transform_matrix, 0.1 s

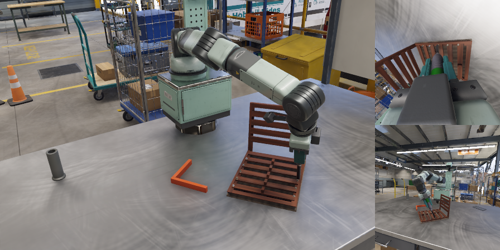R 608 6 156, -26 35 -90, 56 -71 -43, 30. Camera 1164 -625 656, -80 40 -44, 47 88 -6
matrix: 0.786 0.560 -0.262 0.608 0.618 -0.706 0.346 0.006 0.009 -0.434 -0.901 0.156; gripper: 0.030

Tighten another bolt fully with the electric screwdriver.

matrix: 0.786 0.585 -0.201 0.595 0.619 -0.739 0.268 0.021 0.008 -0.335 -0.942 0.165; gripper: 0.000
